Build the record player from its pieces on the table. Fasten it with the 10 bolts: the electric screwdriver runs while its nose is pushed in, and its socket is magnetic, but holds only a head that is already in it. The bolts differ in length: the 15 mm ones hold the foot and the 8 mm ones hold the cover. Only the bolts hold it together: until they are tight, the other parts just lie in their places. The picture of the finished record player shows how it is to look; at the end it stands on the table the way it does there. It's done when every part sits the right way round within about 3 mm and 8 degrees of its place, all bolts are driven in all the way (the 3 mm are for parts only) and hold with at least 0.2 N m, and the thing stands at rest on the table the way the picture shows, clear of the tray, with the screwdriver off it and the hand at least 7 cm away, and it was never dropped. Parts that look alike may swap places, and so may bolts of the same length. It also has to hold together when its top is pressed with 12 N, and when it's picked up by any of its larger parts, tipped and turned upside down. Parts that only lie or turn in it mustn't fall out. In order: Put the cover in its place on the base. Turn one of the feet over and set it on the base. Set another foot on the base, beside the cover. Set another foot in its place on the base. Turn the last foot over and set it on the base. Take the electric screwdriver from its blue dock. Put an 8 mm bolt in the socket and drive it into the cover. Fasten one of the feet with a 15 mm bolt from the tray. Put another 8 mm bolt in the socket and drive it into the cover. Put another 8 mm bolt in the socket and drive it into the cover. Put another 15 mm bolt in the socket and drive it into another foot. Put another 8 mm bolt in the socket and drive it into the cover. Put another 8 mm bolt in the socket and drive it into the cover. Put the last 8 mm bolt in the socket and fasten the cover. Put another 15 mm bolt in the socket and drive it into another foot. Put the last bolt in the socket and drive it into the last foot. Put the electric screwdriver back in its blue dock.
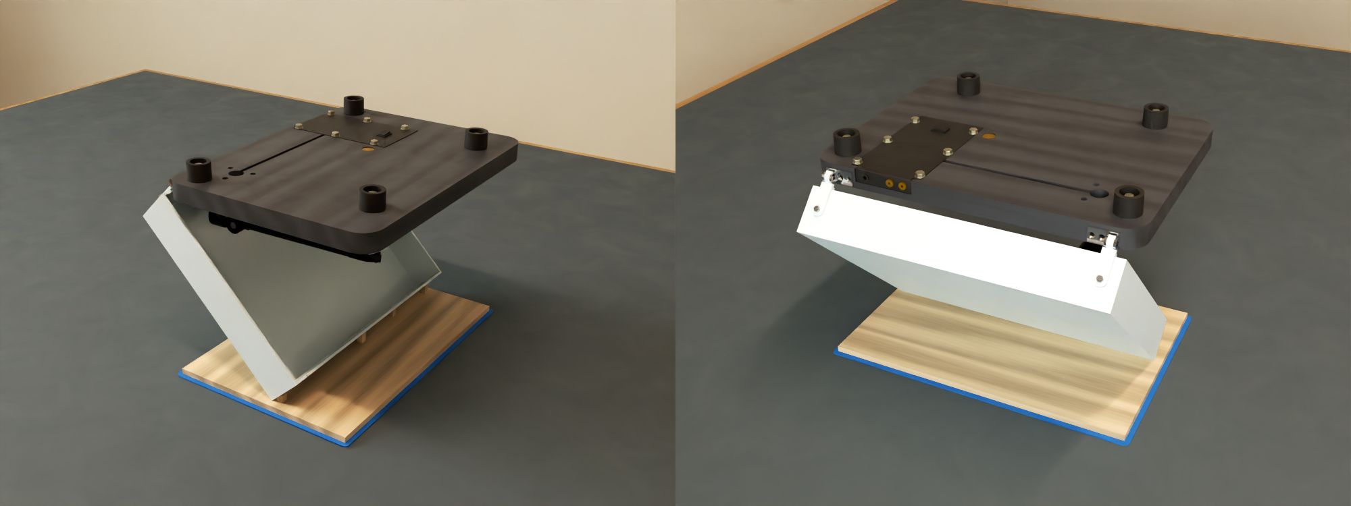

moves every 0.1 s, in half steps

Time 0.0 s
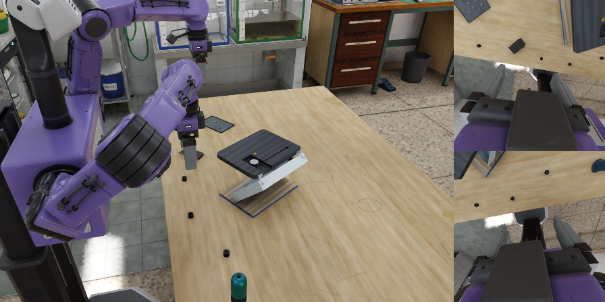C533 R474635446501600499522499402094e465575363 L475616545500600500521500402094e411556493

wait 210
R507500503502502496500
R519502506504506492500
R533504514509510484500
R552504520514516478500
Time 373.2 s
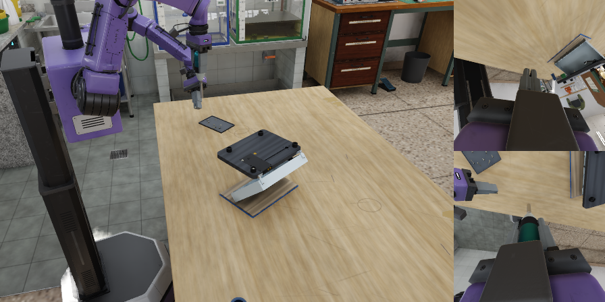C533 R473617561499600497559499419035e432537495 L467669592512570429582453468002e393589648

R401484575e519508504 L470444448438454544500
R423488555e521508505 L468444449438458547500
R453490534 L468444449436464548500
R475494517 L468444449437468550500
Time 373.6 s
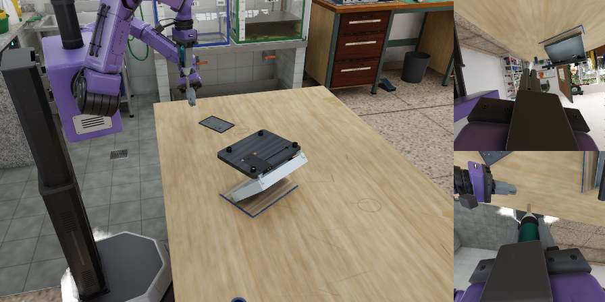C533 R462616570499600498558499419035e435538495 L462661584515548413596470500002e386593652

L472448449441474548500
L478454450447478543500
L486464451458486534500e490530507
Re503502498 L493474454470490523500
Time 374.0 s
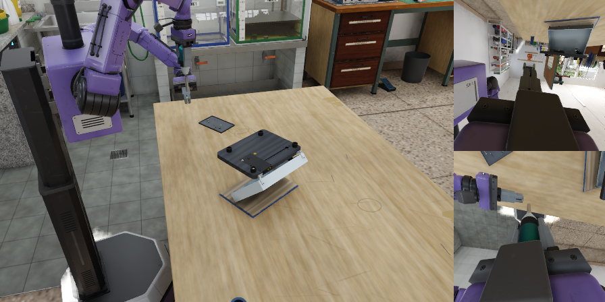C533 R461616571498600498559499419035e436538495 L459654577517527405599495516002e383597653

L499486460
L502494467490498507500
L501496477
L499498488498500501500
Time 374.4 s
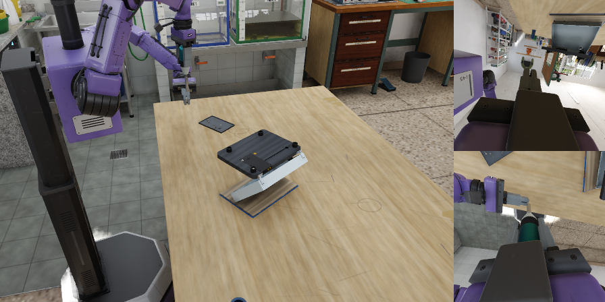C533 R461616570498600498559499419035e436538495 L459652572517522404598500518002e384600653

hold
hold
L500500500
hold
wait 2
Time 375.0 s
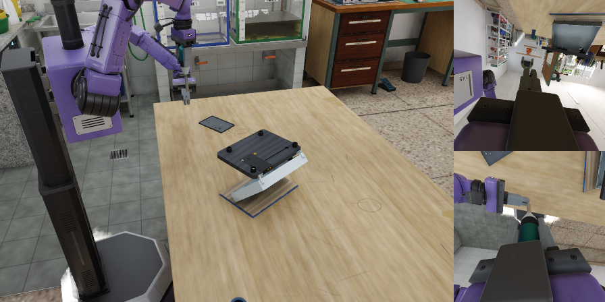C533 R461616570498600498559499419035e436538495 L459652572518522404598500518002e384600653

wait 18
R499498498
R497504499
R494512499
R493520497
R493522497
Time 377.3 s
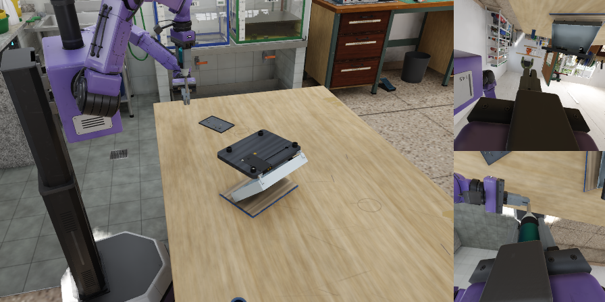C533 R460618570498600498559499419035e436538495 L459652572518522404598500518002e384600653

R496516498
hold
hold
R499500498
hold
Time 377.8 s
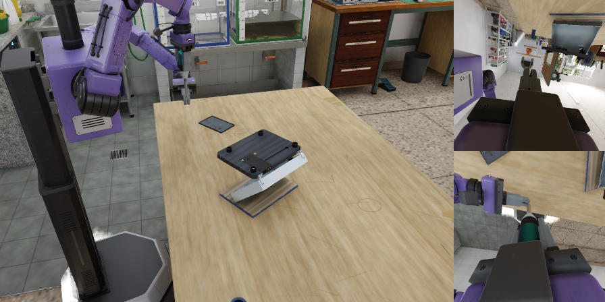C533 R460620570498600498559499419035e436538496 L459652572517522404598500518002e384600653

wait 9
R500498500
R500502500
R501506502
R500508500
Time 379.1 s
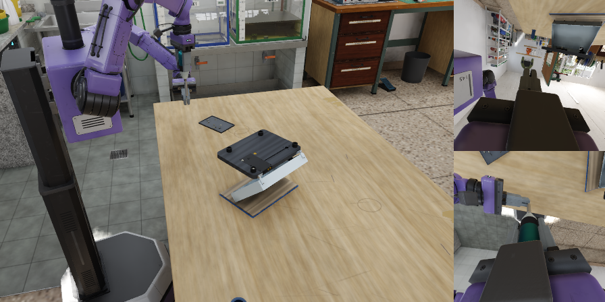C533 R460620570498600498559499419035e436538496 L459652572518522404598500518002e384600653

R502508499
R502508499
hold
R500504500
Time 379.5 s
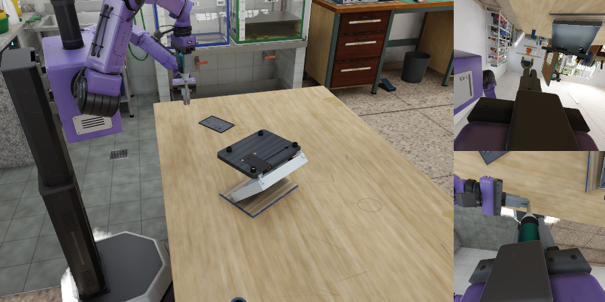C533 R460622570498600498559499419035e436539496 L459652572518522404598500518002e384600653

R500502500
R500504500
hold
R500504500
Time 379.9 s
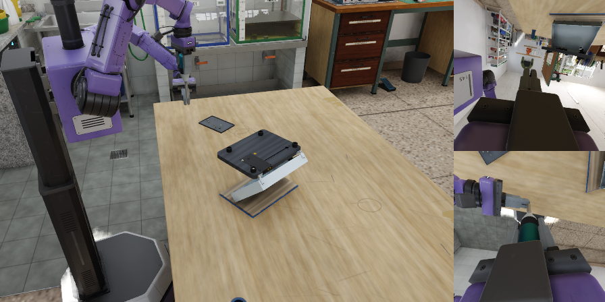C533 R461622570498600498559499419035e437539497 L459652572518522404598500518002e384600653

hold
R499504498
R499498498
hold
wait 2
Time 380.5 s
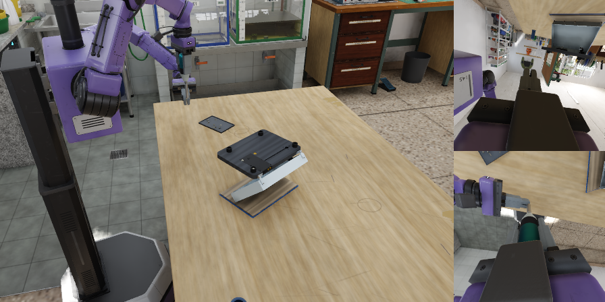C533 R461622570498600498559499419035e437539496 L459652572517522404598500518002e384600653

R500498500
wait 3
R498500501
R497502502
R494502502
R491500501
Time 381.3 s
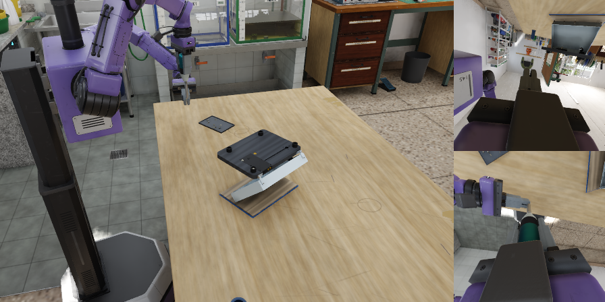C533 R460623571499600498558499419035e436539497 L459653572517522404598500518002e384600653

R492500498
R494500495
R500500493
R503500493
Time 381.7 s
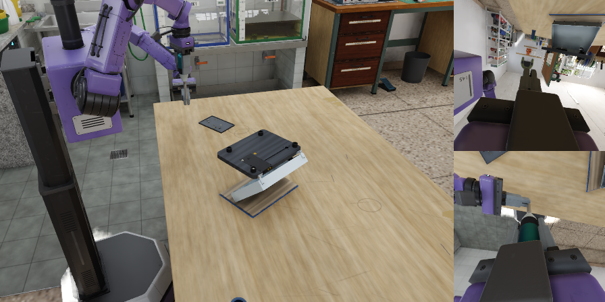C533 R459623570498600498559499419035e436539496 L459653572517522404598500518002e384600653

R506500498
R506500501
R503500505
R501498504
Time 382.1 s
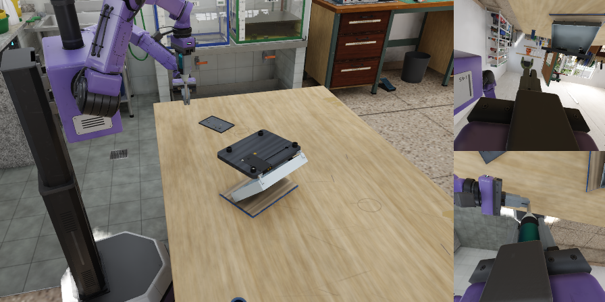C533 R460623570498600498559499419035e437539497 L459653572518522404598500518002e384600653

R498498504
R496498501
hold
R496498498
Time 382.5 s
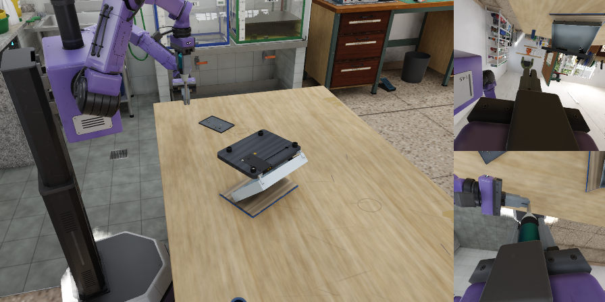C533 R460623570499600497558499419035e436539497 L459652572518522404598500518002e384600653

R499498498
R502500499500504500500
R502500499500518500500
R501500502500534500500e498500501
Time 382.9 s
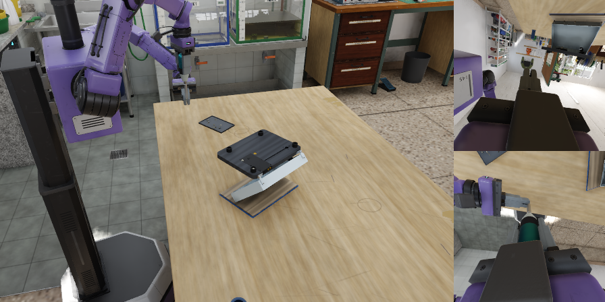C533 R460623570498600498555499417035e436539497 L459653572518522404598500518002e384600653

R499500503502546499500e500500500
R498500501502552499500
R498500501502554499500e505500497
R498500501502552499500
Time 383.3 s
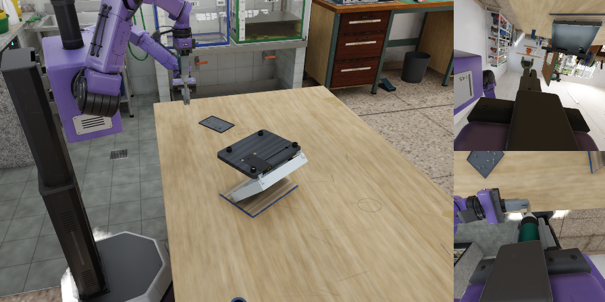C533 R460623570498600498531499405035e435539497 L459652572518522404598500518002e384600653

R498498501500538500500
hold
hold
R500498500
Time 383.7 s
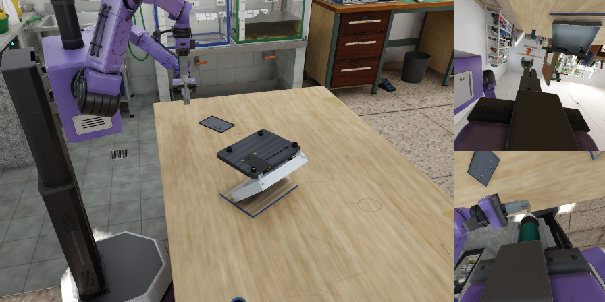C533 R459623571498600498519499402035e435539497 L459652572517522404598500518002e384600653

hold
hold
hold
L500500500500500500515
L500500500500500500509
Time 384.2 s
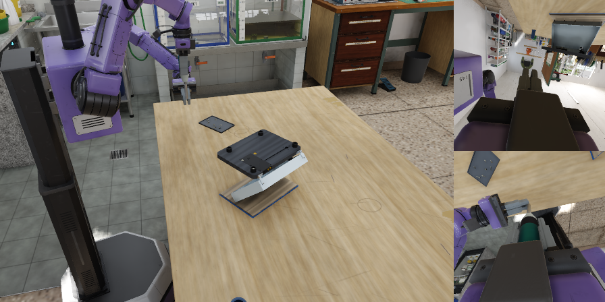C533 R460623571498600498519499402035e435539497 L459652572518522404598500518017e384600653

hold
hold
hold
hold
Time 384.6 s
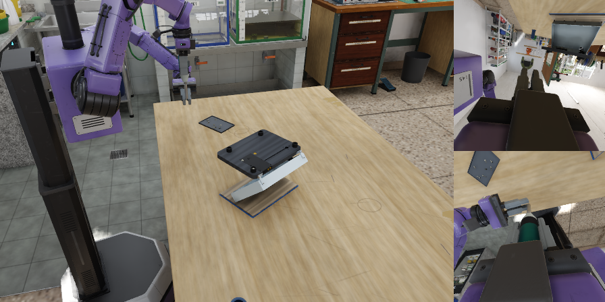C533 R460623571498600498519499402035e435539497 L459652572518522404598500518011e384600653

R500496500
R497488499
R497478499
R497470499
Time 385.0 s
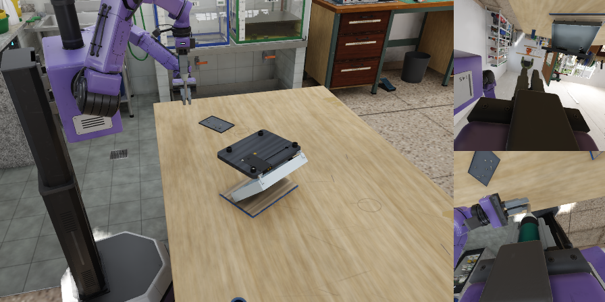C533 R459622571498600498519499402035e435538497 L459652572518522404598500518011e384600653

R499468498
R499476498
hold
hold
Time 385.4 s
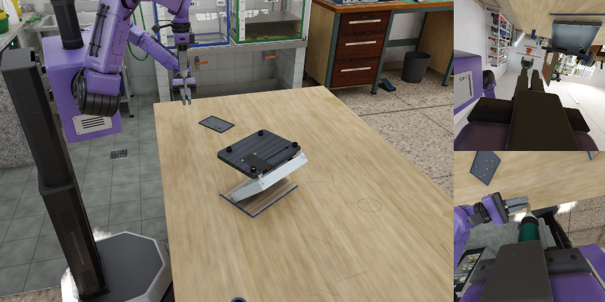C533 R459618570498600498519499402035e434538496 L459652572518522404598500518011e384600653

R500496500
hold
hold
L499500498
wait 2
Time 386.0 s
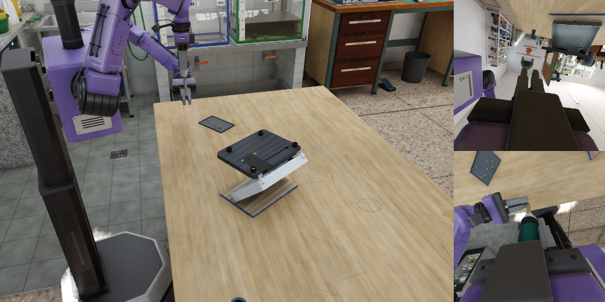C533 R459618571498600498519499402035e434538496 L459653572518522404598500518011e384600653

hold
hold
hold
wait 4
R502498496 L499500503
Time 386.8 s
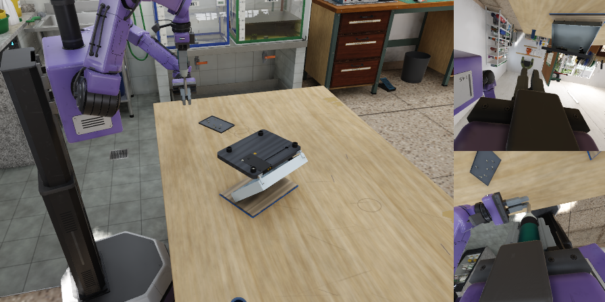C533 R459618571498600498519499402035e434538496 L459653572518522404598500518011e384600653

R508496490 L497502507
R519496478500498500500 L497506517503500501500
R534498457500494500500e521496464 L496512527506500501500
R553502435500490500500 L497520538511500502503
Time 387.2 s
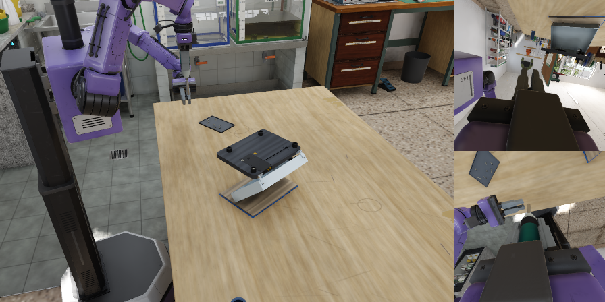C533 R462618567498600498520499402035e435537494 L459654574518523404598500518011e384600654

R570506414500488500500 L500530543524502503500
R584508397500486500500 L507538549539502505495
R590510388500484500500 L513544551558502507500
R591512382500484500500e540508413 L522552557571504508500
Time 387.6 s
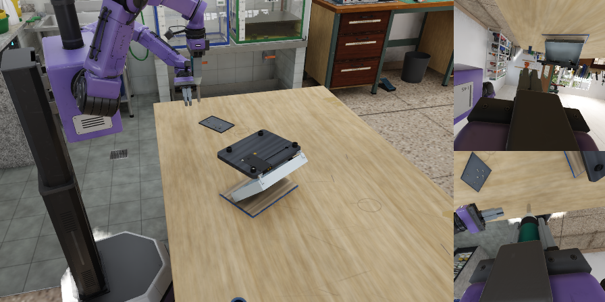C533 R475620552498600499527500404035e441537483 L460659581516542411599499517006e384595653

R590512380500484500500 L531560566579504506500
R591512378500484500500 L539566578584506506500
R592514379497484499500 L546572589585508505500
R593514381497484499500e534526419 L553576602585510505500e590434422
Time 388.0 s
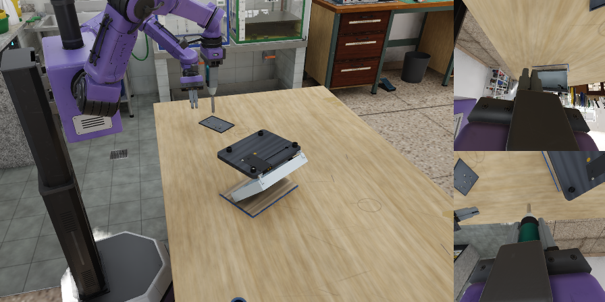C533 R489622534498600499535500406035e446539469 L466669592511576435599496512006e393582646

R594514383497484499500 L559578608584512506500
R593512384500484500500 L562580613579514506500
R594512385500484500500 L563580614575516507500
R593512384500484500500e527538433 L561578611569516506500
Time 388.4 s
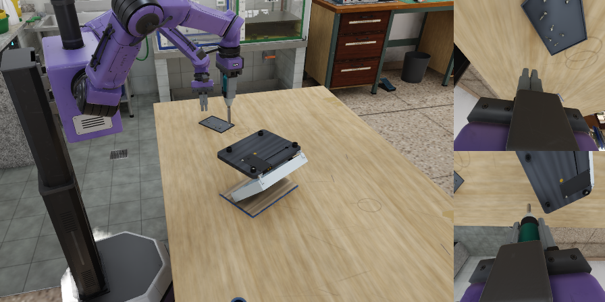C533 R503624517498600499543500410035e451544458 L475682609505595470600496503006e407577633

R594510385499484498500 L554572601561514507500
R593510384499484498500 L547562587551512507500
R593512384499484498500e528546445 L535546566537510504500
R593514384499484498500 L523532545526508502500
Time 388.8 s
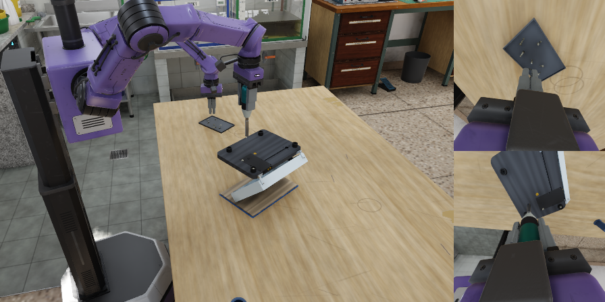C533 R517626499498600499551500414035e455550449 L482691622500600495600499496006e418582622

R589516386499484498500 L511518524
R585516394499486498500
R572516410499488498500
R555516431500492500500
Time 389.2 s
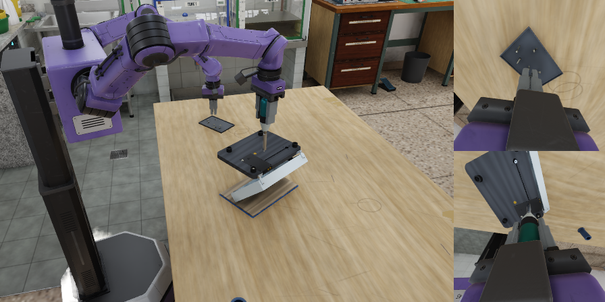C533 R529629483498600499557500418035e459557443 L483693624500600500600500495006e420584620

R534516457500494500500
R519512478e512518492 L500500500
R507506493499498498500
hold
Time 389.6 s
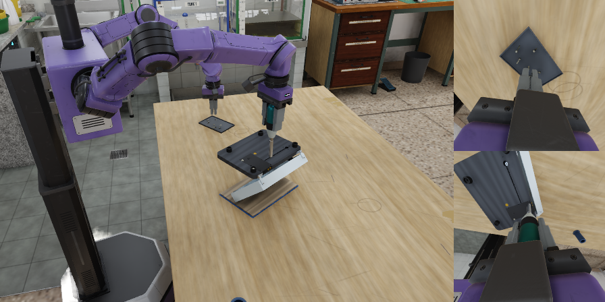C533 R533632479498600498559500419035e461560442 L483693624500600500600500495006e421584620

hold
hold
hold
hold
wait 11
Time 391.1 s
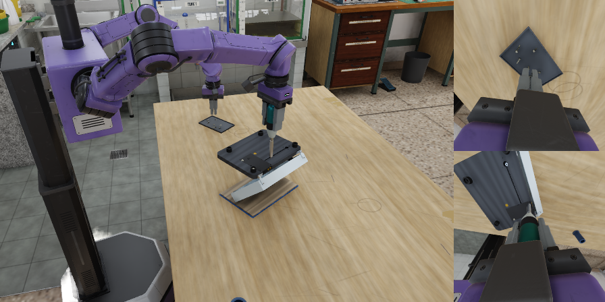C533 R533632480499600498559499419035e461560441 L483693624500600500600500495006e421584620

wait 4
R500498500
R500502500
R501506502
R501510502
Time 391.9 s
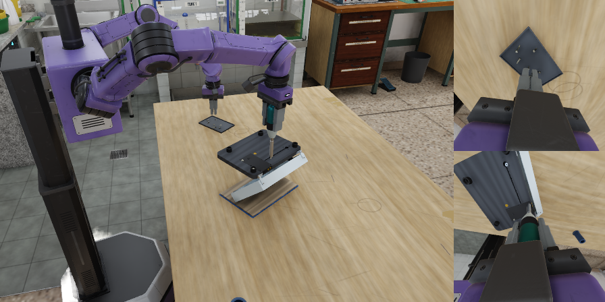C533 R533632480499600498559499419035e462560442 L483693624500600500600500495006e421584620

R501512502
R501514502
R500514500
R500514500
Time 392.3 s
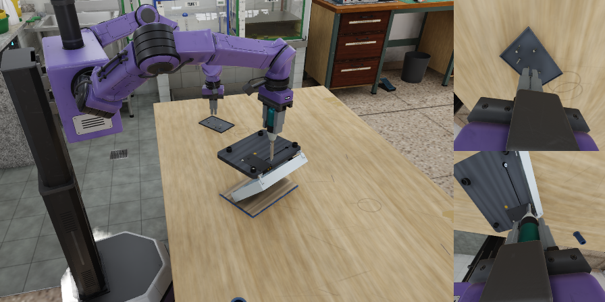C533 R533634480499600498559499419035e462561442 L483693624500600500600500495006e421584620

R500512500
R500510500
R500508500
R498508501
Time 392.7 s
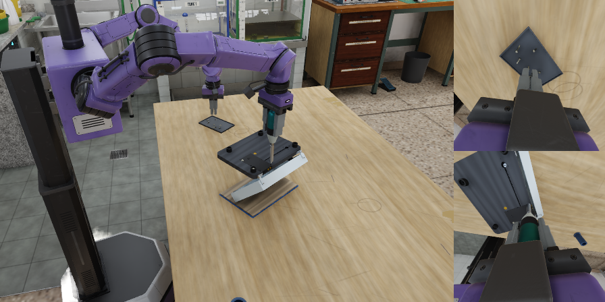C533 R534637480499600498559499419035e463562442 L483693624500600500600500495006e421584620

R498506501
R498506501
R500506500
R500498500
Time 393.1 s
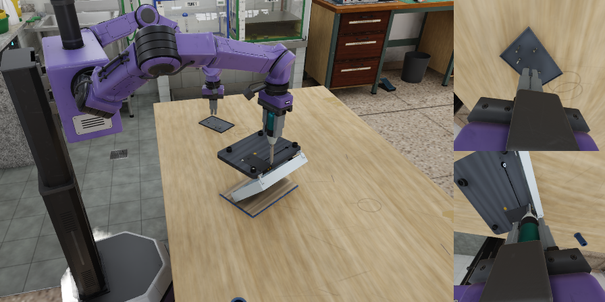C533 R533637480499600498559499419035e463562442 L483693624500600500600500495006e421584620

hold
R500498500
hold
hold
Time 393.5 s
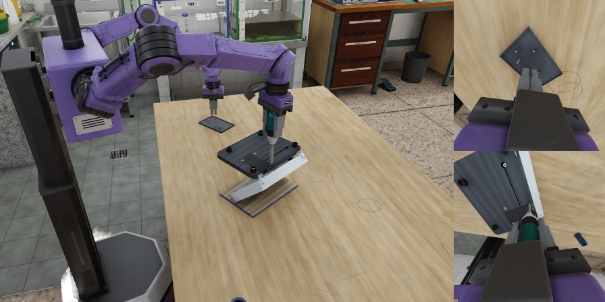C533 R534637480498600498559499419035e463562442 L483693624500600500600500495006e421584620

hold
hold
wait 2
R500500500
R500502500
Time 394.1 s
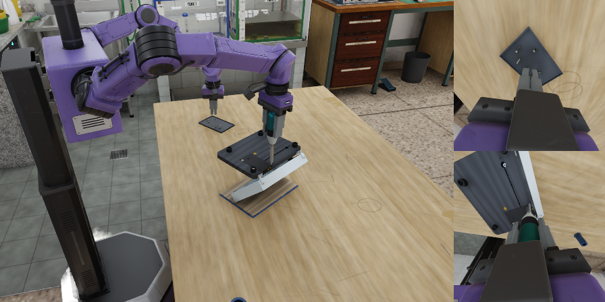C533 R534637480499600498559499419035e463562442 L483693624500600500600500495006e421584620

R500504500
R500508500
R500498500
hold
hold
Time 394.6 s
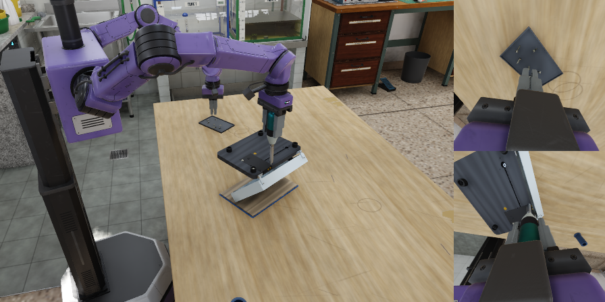C533 R533637480499600498559499419035e463562442 L483693624500600499600500495006e421584620

hold
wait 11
R497498499
R496496501
R494496499
